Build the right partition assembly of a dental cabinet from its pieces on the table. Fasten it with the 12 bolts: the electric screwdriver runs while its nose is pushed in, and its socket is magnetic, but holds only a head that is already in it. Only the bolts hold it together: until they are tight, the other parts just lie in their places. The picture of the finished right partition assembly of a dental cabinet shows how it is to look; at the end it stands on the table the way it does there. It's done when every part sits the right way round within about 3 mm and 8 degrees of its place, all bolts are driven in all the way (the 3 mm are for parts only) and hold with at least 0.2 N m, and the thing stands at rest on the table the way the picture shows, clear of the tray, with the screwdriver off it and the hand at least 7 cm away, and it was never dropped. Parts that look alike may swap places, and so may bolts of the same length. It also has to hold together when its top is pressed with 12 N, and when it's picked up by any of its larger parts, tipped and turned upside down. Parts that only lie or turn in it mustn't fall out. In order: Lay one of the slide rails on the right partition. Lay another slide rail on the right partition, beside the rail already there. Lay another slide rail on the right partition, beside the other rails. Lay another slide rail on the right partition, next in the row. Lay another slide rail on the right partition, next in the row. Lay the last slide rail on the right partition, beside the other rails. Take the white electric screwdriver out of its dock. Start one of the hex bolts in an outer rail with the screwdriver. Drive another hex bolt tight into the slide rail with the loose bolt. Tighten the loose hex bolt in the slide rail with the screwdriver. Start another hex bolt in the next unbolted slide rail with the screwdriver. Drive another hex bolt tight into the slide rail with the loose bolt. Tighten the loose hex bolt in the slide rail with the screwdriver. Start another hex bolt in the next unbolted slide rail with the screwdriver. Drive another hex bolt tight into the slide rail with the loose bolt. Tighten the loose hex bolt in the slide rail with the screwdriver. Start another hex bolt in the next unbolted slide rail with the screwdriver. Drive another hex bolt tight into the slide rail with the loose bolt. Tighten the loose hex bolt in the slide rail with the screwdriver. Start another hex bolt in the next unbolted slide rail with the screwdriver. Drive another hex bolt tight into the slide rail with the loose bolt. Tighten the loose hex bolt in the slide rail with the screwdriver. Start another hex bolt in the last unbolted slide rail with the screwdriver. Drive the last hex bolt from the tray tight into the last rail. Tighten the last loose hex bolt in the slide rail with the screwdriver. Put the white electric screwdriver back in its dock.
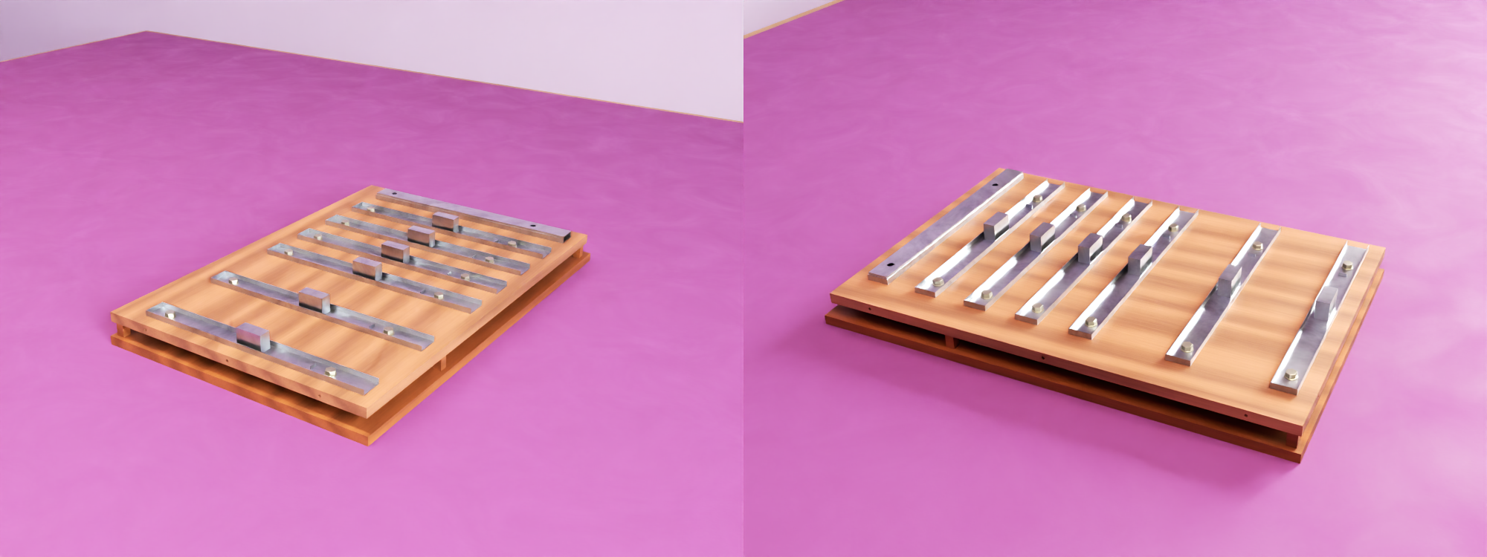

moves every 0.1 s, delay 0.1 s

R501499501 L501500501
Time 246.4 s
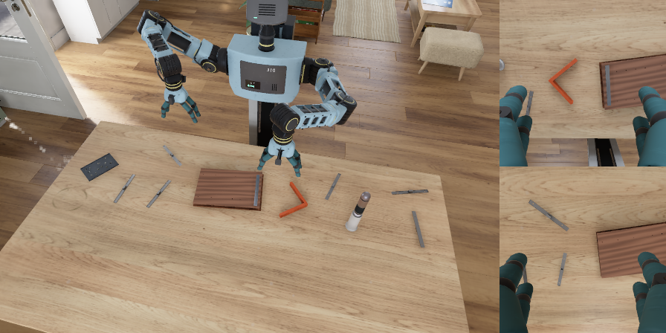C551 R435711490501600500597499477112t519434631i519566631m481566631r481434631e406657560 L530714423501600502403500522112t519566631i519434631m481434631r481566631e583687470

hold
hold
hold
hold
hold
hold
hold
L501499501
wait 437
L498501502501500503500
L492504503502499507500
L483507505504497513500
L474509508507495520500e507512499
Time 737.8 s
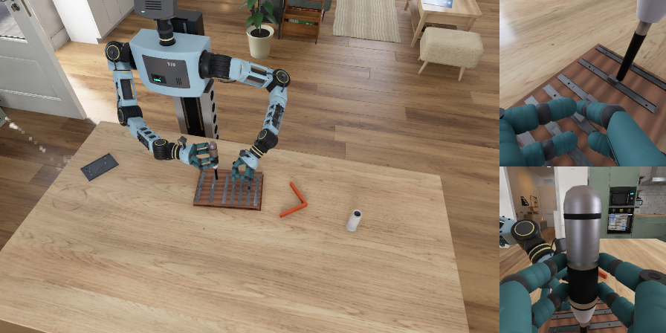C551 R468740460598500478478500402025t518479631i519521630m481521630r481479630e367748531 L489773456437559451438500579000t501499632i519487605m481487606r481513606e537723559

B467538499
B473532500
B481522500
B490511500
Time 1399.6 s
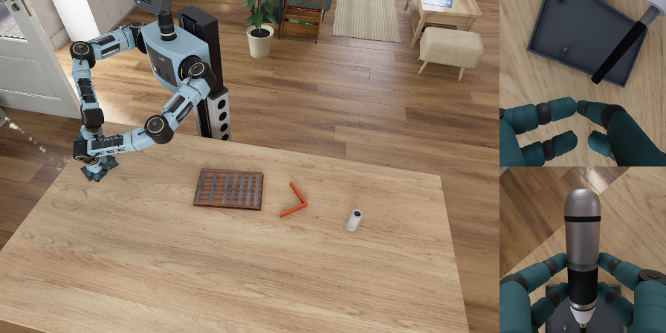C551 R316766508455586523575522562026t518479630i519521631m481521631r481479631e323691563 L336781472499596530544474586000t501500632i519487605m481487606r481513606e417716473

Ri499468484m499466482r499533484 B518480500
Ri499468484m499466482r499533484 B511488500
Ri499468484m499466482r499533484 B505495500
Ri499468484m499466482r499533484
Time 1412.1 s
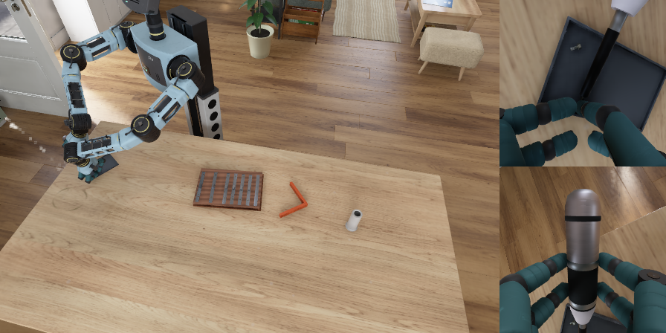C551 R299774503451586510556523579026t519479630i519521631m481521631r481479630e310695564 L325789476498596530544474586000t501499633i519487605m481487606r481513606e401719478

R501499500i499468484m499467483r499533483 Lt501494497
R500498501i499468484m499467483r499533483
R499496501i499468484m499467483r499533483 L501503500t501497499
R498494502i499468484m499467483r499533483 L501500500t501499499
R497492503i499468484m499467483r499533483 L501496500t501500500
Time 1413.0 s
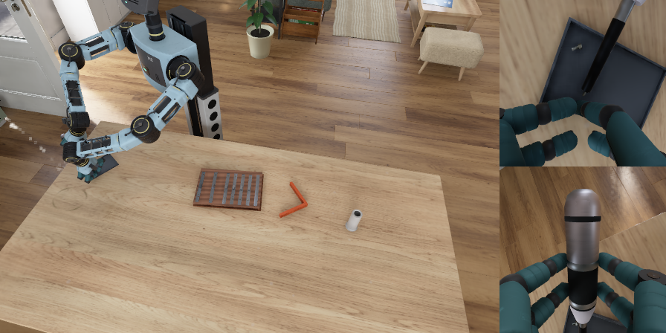C551 R298771503450586511556523580026t519479630i519521631m481521631r481479631e309693565 L325788476498596529544474586000t502497632i519487605m481487606r481513606e402719477

Ri499468484m499467483r499533483
R500498501i499468484m499467483r499533483
Ri499468484m499467483r499533483
Ri499468484m499467483r499533483
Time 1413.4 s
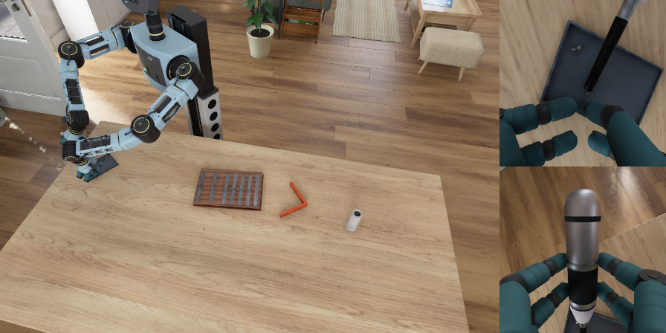C551 R298770504450586511556523580026t519479630i519521631m481521631r481479631e309692565 L325786476498596529544474586000t501500632i519487605m481487606r481513606e402719477

Ri499468484m499467483r499533483
Ri499468484m499467483r499533483
Ri499468484m499467483r499533483
Ri499468484m499467483r499533483
Ri499468484m499467483r499533483
Ri499468484m499467483r499533483
Ri499468484m499467483r499533483
Ri499468484m499467483r499533483
Ri499468484m499467483r499533483
Ri499468484m499467483r499533483
Ri499468484m499467483r499533483
Ri499468484m499467483r499533483
Ri499468484m499467483r499533483
Ri499468484m499467483r499533483
Ri499468484m499467483r499533483
Ri499468484m499467483r499533483
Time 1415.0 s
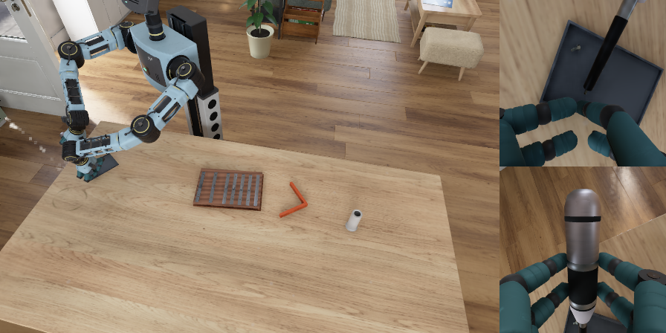C551 R298770504450586511556523580026t519479630i519521631m481521631r481479631e309692565 L325786476498596529544474586000t501500632i519487605m481487606r481513606e402719477

Ri499468484m499467483r499533483
Ri499468484m499467483r499533483
R501494501i499468484m499467483r499533483 L502498501
R502490502i499468484m499467483r499533483 L502496501
R507489512500500498500i499468484m499467483r499533483 L501494501
R514492524499501496500i499468484m499467483r499533483e488490516 L501493502
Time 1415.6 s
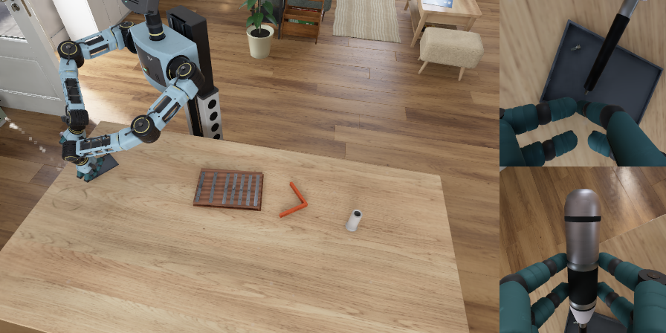C551 R298769504450586511556523579026t519479630i519521631m481521631r481479631e309691566 L325786476498596529544474586000t501500632i519487605m481487606r481513606e402719476

R524496537499501494500i499468484m499467483r499533483 L501492502e498494499
R533499545499501492500i499468484m499467483r499533483 L501492502
R543501547499501491500i499468484m499467483r499533483 L501490501
R550502543499501490500i499468484m499467483r499533483 L502488501
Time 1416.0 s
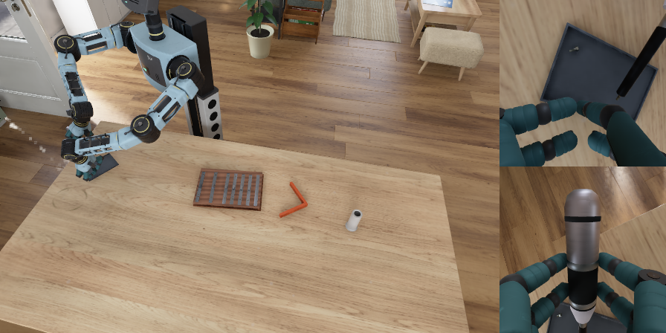C551 R304767513455589509558521579026t519479630i519521631m481521631r481479631e304688573 L325784476498596529544475586000t501500632i519487605m481487606r481513606e402717476

R556503537499501489500i499468484m499467483r499533483 L502484500
R560503531499501489500i499468484m499467483r499533483e497504505 L501481500
R564503522499501489500i499468484m499467483r499533483 L501478501
R566504515499501488500i499468484m499467483r499533483 L502476501
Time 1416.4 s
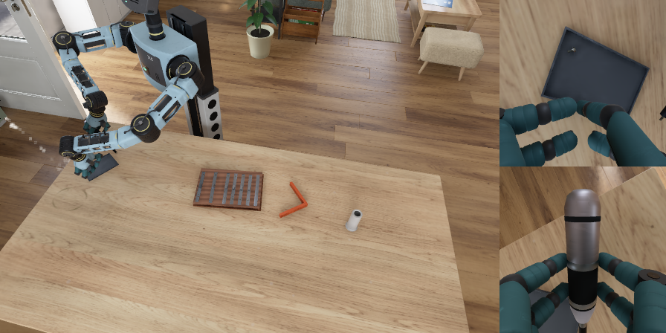C551 R322768526466594508560516578026t519479630i519521631m481521631r481479631e300688578 L325779476498596529544475586000t501500632i519487605m481487606r481513606e403715474

R567506506498501488500i499468484m499467483r499533483 L502474501
R567507497498501488500i499468484m499467483r499533483 L502473500
R564508486498501488500i499468484m499467483r499533483e520517471 L501474500
R562509476498501487500i499468484m499467483r499533483 L501476501
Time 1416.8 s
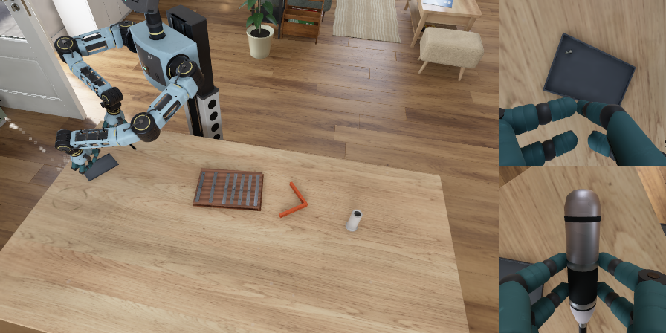C551 R343771529478597506563510577026t519479630i519521631m481521631r481479631e303692573 L325771476498596529544475586000t501500632i519487605m481487606r481513606e404712472

R554510466498501487500i499468484m499467483r499533483 L501478501
R546510458498501487500i499468484m499467483r499533483 L501481501
R533509457497501489500i499468484m499467483r499533483 L501484501
R522507461497501491500i499468484m499467483r499533483 L501487501
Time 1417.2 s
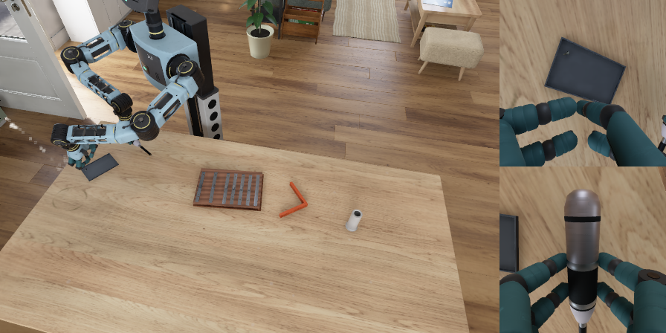C551 R361774518491600505565502576026t519479630i519521631m481521631r481479631e312699563 L325764476498596529544475586000t501500632i519487605m481487606r481513606e404709471

R512504473i499468484m499467483r499533483 L501491501
R506501486i499468484m499467483r499533483
R503500495i499468484m499467484r499533483
R501499500499500499500i499468484m499467484r499533483
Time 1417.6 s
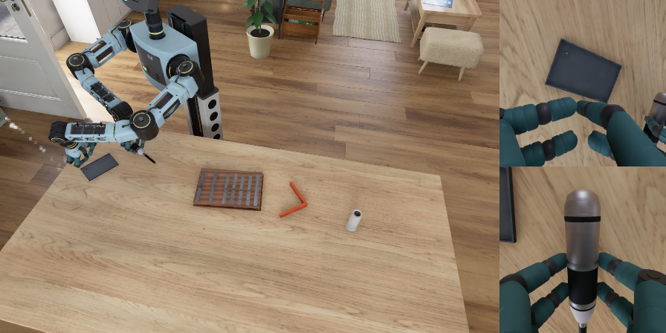C551 R367777508499600503565499576026t519479630i519521631m481521631r481479631e317702558 L325761476498596529544475586000t501500632i519487605m481487606r481513606e404708471

Ri499468484m499467484r499533483 L500499502
Ri499468484m499467483r499533483
Ri499468484m499467483r499533483
Ri499468484m499467483r499533483
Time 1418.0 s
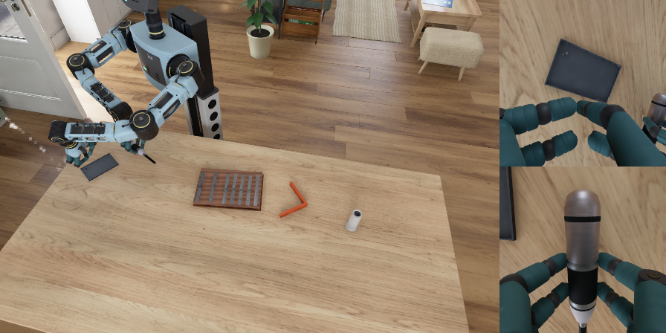C551 R367777508500600502565499576026t519479630i519521631m481521631r481479631e317703558 L325761476498596529544474586000t501500632i519487605m481487606r481513606e404708471

Ri499468484m499467483r499533483
Ri499468484m499467483r499533483
Ri499468484m499467483r499533483
R500502501i499468484m499467483r499533483
R499512501i499468484m499467483r499533483
R498522501500499500500i499468484m499467483r499533483
R498524502i499468484m499467483r499533483
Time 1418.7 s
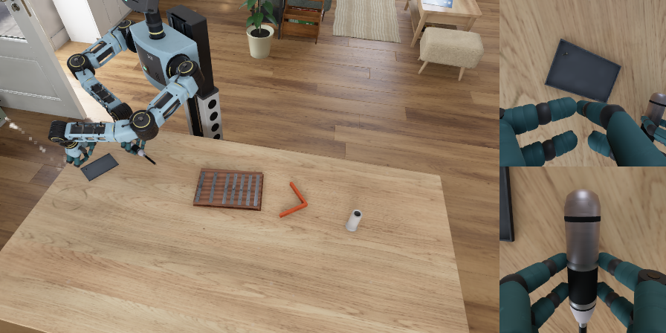C551 R367779507499600502565499576026t519479630i519521631m481521631r481479631e317703558 L325761476498596529544474586000t501500632i519487605m481487606r481513606e404708471

R499520502i499468484m499467483r499533483
R499514502i499468484m499467483r499533483
R500510502i499468484m499467483r499533483
R501506501i499468484m499467483r499533483
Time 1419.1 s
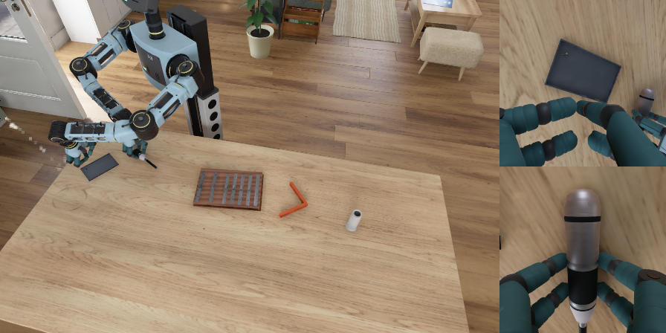C551 R366786508500600503565498576026t519479630i519521631m481521631r481479631e318707559 L325761476498596529544474586000t501500632i519487605m481487606r481513606e404708471

R501504501i499468484m499467483r499533483
R501504501i499468484m499467484r499533483
Ri499468484m499467484r499533483
Ri499468484m499468484r499533483
Ri499468484m499468484r499533483
Ri499468484m499468484r499533483
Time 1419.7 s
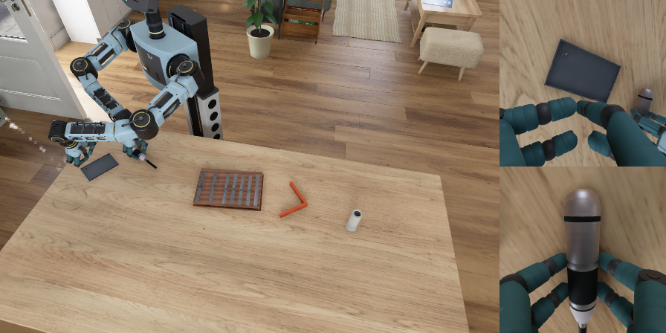C551 R366787508500600502565499576026t519479630i519521631m481521631r481479630e318708559 L325761476498596529544475586000t501500632i519487605m481487606r481513606e404708471

Ri499468484m499467484r499533483
R501505501t500518493i499471486m499470486r499530485
Rt500508497i500486495m500486495r500515495
Rt500499500i500501500m500501500r500499500
Rt500498500i500503500m500503500r500498500
Rt500498500r500498500
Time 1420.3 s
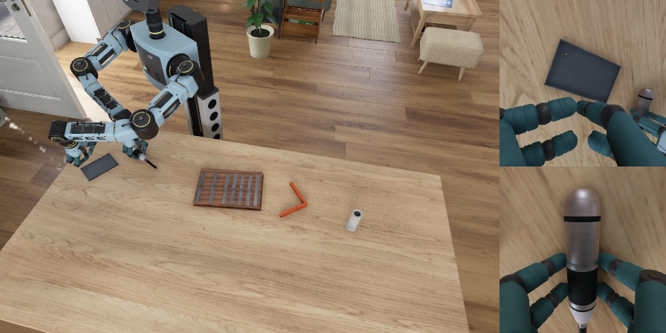C551 R366787508500600502565499576029t519477630i519522631m481522631r481477631e318708559 L325761476498596529544475586000t501500632i519487605m481487606r481513606e404708471

hold
Rt500498500i500502500m500502500r500498500
R500499502i500503500m500503500r500498500
Rm500503500r500498500
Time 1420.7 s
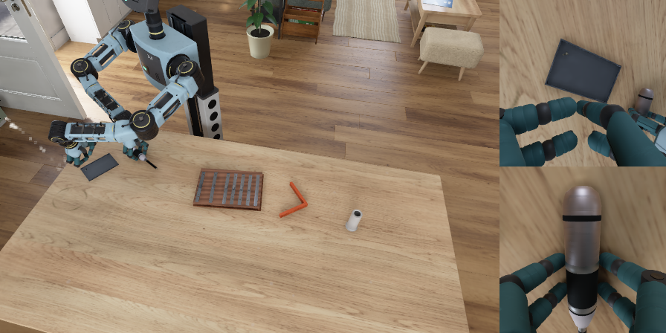C551 R366788508500600502565498576033t519475630i519525631m481524631r481475631e319709559 L325761476498596529544474586000t501500632i519487605m481487606r481513606e404708471

Rt500499501r500498500
Rt500498501m500502500
Ri500501500
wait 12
R501499500
R502499499499501500500
R503499498499501499500
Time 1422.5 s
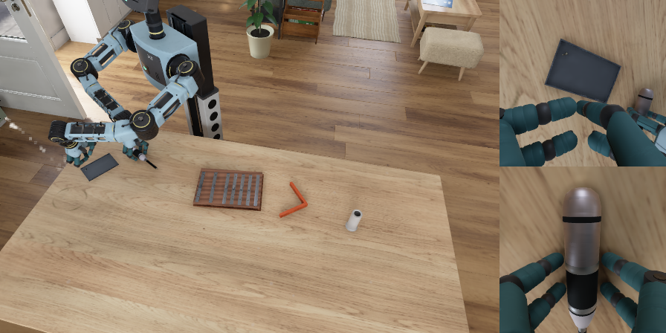C551 R366788508500600502565498576038t519473631i519527631m481528631r481473631e319708559 L325761476498596529544474586000t501500632i519487605m481487606r481513606e404708471

hold
R501500500
hold
hold
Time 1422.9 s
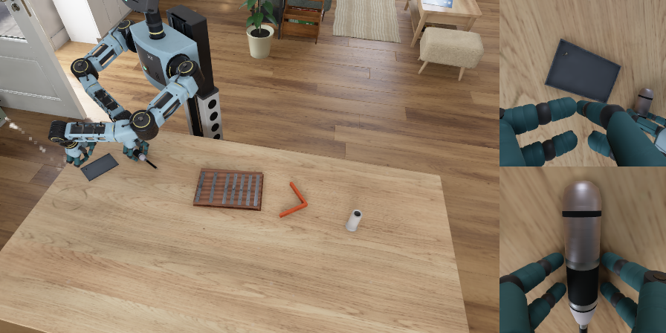C551 R367788507501600502565498576038t519473631i519527631m481528631r481473631e319709559 L325761476498596529544474586000t501500632i519487605m481487606r481513606e404708471

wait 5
R500499501
R501498501499500499500
R501497501
hold
hold
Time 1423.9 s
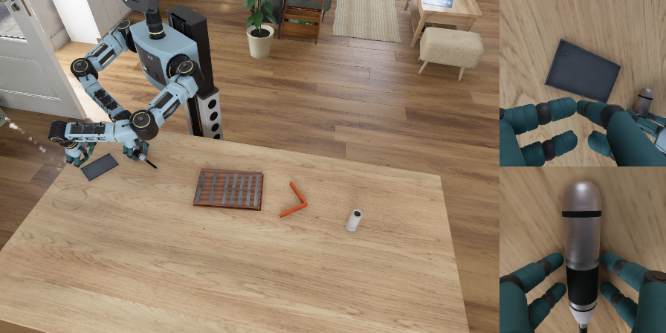C551 R367788507501600501565498576038t519473631i519527631m481528631r481473631e318709559 L325761476498596529544474586000t501500632i519487605m481487606r481513606e404708471

R500499501
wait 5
R500500501499500500500
hold
hold
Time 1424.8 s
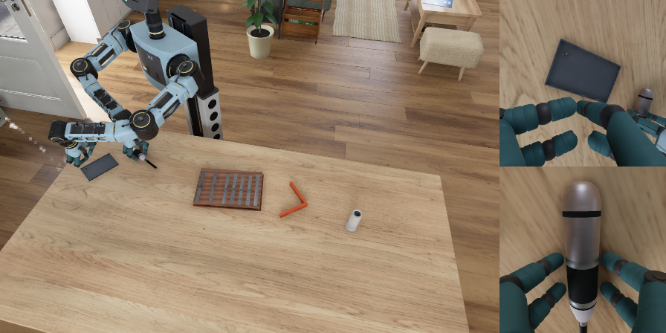C551 R367788507501600501565499576038t519473631i519527631m481528631r481473631e318709559 L325761476498596529544474586000t501500632i519487605m481487606r481513606e404708471

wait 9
R501499501
hold
hold
hold
hold
hold
hold
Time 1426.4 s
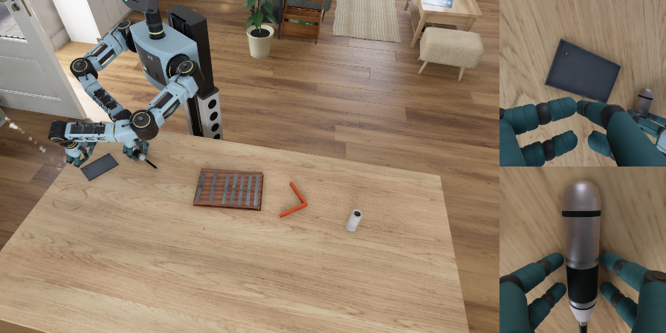C551 R367788507501600500565499576038t519473631i519527631m481528631r481473631e318708559 L325761476498596529544474586000t501500632i519487605m481487606r481513606e404708471

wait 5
R500499501
hold
hold
R500500501500500499500
hold
hold
hold
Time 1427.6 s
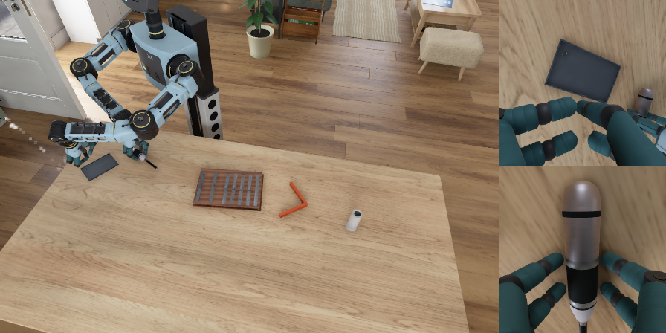C551 R367788507502600500565498576038t519473631i519527631m481528631r481473631e318709559 L325761476498596529544474586000t501500632i519487605m481487606r481513606e404708471

hold
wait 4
Rt500505500i500496500m500495500r500504500
hold
Rt500505500i500496500r500504500
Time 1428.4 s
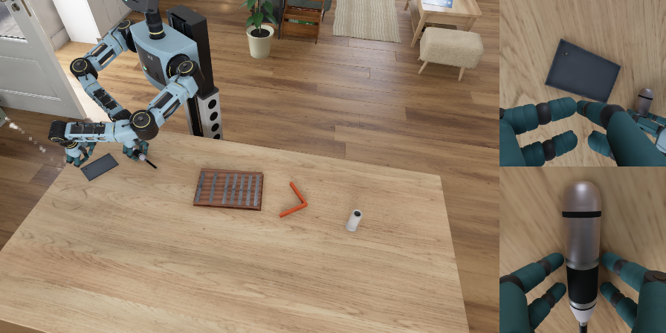C551 R367788507502600500565498576037t519474631i519527631m481527631r481474631e318709560 L325761476498596529544474586000t501500632i519487605m481487606r481513606e404708471

Ri500496500m500495500r500504500
Rt500499500i500496500m500498500r500504500
Rt500501500i500499500r500501500
Rt500505498i500495498m500494498r500505498
Rt500509498i500491497m500490497r500510497
Rt500508498
hold
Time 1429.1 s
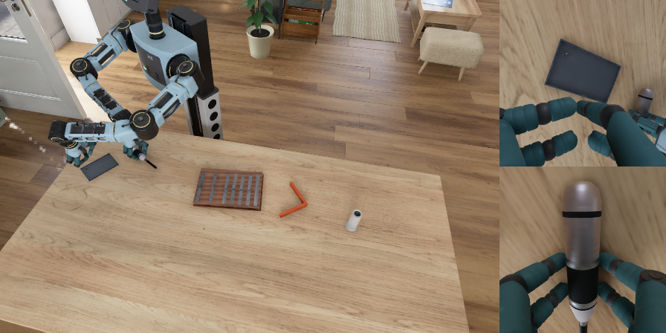C551 R367788507502600500565498576028t519478631i519522631m481522631r481478630e318709560 L325761476498596529544474586000t501500632i519487605m481487606r481513606e404708471

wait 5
Rt500506498
hold
hold
hold
hold
Rt500512496i500482494m500481493r500518494
Rt500520493i500471488m500470487r500528488
Rt500522491i500468485m500468484r500531485
Rm500468484
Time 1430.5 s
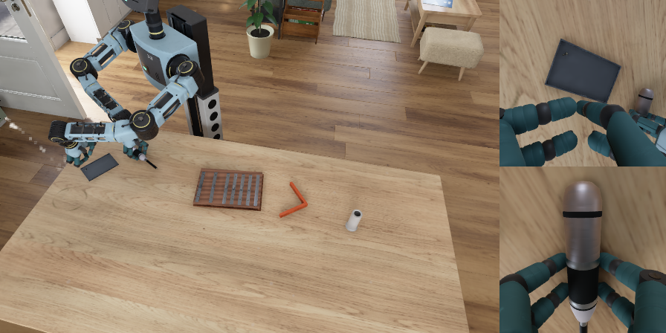C551 R367788507502600500565498576027t519479630i519522631m481522631r481479630e318709560 L325761476498596529544474586000t501500632i519487605m481487606r481513606e404708471

hold
Rt500520492
hold
R500498501
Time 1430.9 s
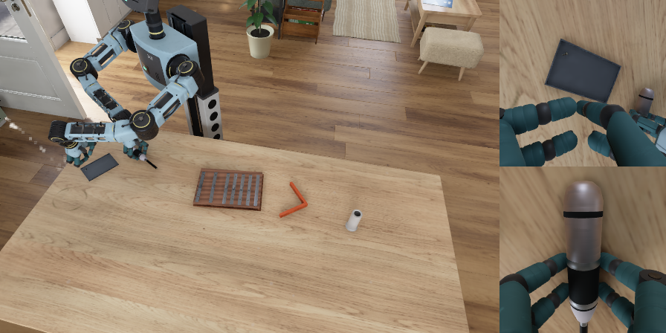C551 R367788507502600500565498576026t519480630i519522631m481522631r481480630e318709560 L325761476498596529544474586000t501500632i519487605m481487606r481513606e404708471

hold
Ri500468484
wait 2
Rt500510497i500483494m500482494r500516495
Rt500501500i500501500m500501500r500501500
Rt500498500i500502500m500502500r500498500
Rt500498500i500502500m500502500r500498500
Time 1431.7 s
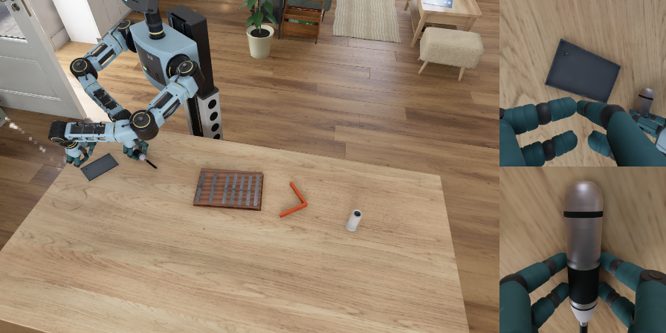C551 R367788507502600500565498576029t519479630i519524631m481523631r481478631e318709560 L325761476498596529544474586000t501500632i519487605m481487606r481513606e404708471

hold
hold
Rt500498500i500502500m500502500r500498500
hold
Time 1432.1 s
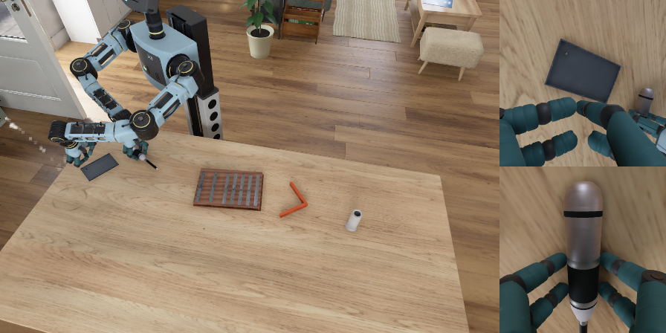C551 R367787507502600500565498576032t519477630i519525631m481525631r481476631e318709560 L325761476498596529544474586000t501500632i519487605m481487606r481513606e404708471

hold
Rt500499500r500499500
Rt500498500i500501500m500501500r500498500
Rm500501500
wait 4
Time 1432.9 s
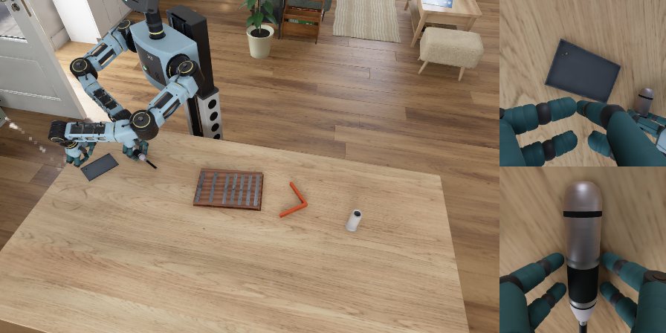C551 R367787507502600500565498576038t519473630i519527631m481527631r481473631e318709560 L325761476498596529544474586000t501500632i519487605m481487606r481513606e404708471

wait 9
R500499501500500501500
hold
hold
hold
hold
hold
hold
hold
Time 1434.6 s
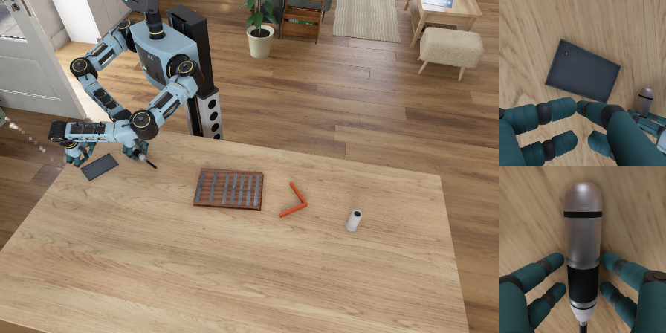C551 R367787507502600500565499576038t519473630i519527631m481527631r481473631e318708559 L325761476498596529544474586000t501500632i519487605m481487606r481513606e404708471

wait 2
Rt500504500i500495500m500495500r500504500
hold
Rm500495500
Rt500504500i500495500m500495500r500504500
Rt500501501i500501500m500499500r500504501
Rt500501500i500497499m500496499r500502500
Rt500504499i500492498m500491497r500507498
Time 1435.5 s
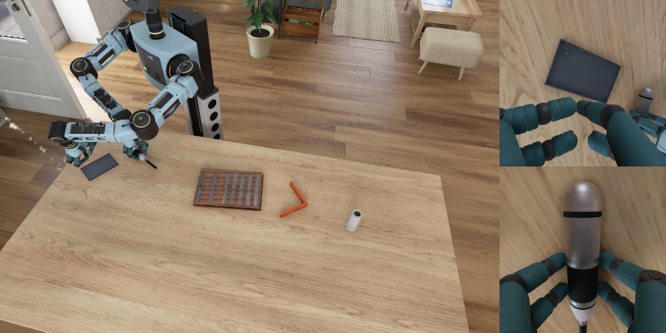C551 R367787507502600500565499576030t519477631i519523631m481523632r481477631e318708559 L325761476498596529544474586000t501500632i519487605m481487606r481513606e404708471

Rt500506498i500489497m500488496r500509497
Rm500489497
Rm500490497
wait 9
Rt500506498i500488496m500488496r500511496
Rt500513496i500478492m500478492r500521492
Rt500520492i500468485m500468485r500531485
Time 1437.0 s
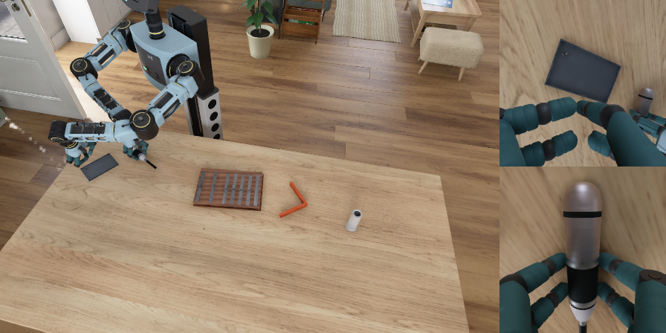C551 R367787507502600500565499576028t519478631i519522631m481522631r481478631e318708559 L325761476498596529544474586000t501500632i519487605m481487606r481513606e404708471

Rr500531485
Rt500520492
Rm500468484r500531485
hold
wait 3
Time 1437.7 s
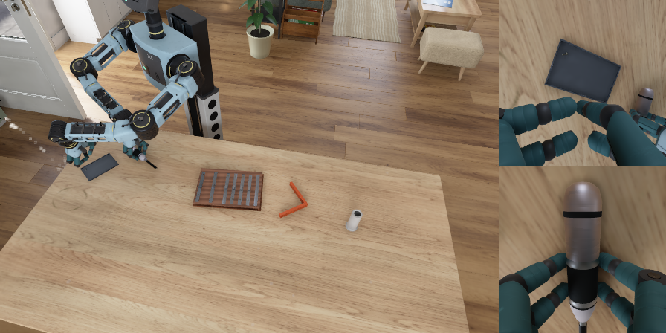C551 R367787507502600500565499576026t519479630i519521631m481521631r481479630e318708559 L325761476498596529544474586000t501500632i519487605m481487606r481513606e404708471

hold
hold
hold
hold
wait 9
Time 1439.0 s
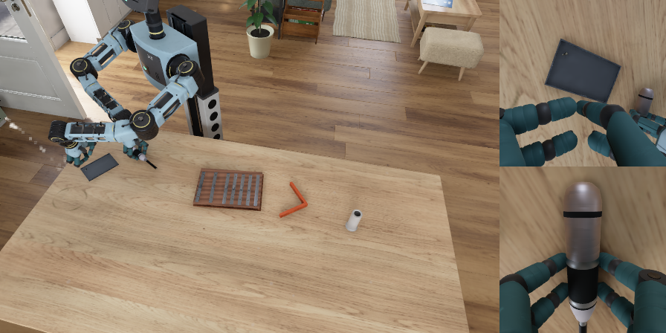C551 R367787507502600500565499576026t519479630i519521631m481521631r481479630e318708559 L325761476498596529544474586000t501500632i519487605m481487606r481513606e404708471

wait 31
Rm500468485
hold
hold
hold
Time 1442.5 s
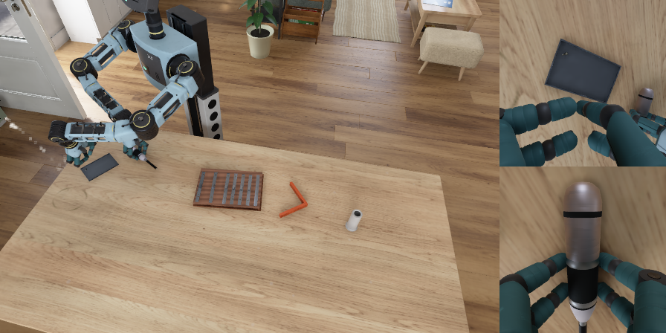C551 R367787507502600500565499576026t519479630i519521631m481521631r481479630e318708559 L325761476498596529544474586000t501500632i519487605m481487606r481513606e404708471

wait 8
Ri500468484r500531484
hold
hold
hold
L502499501
R501495501 L506493501500499502500
R501490501 L511486500500498504500
R501486501 L519477499500496506500
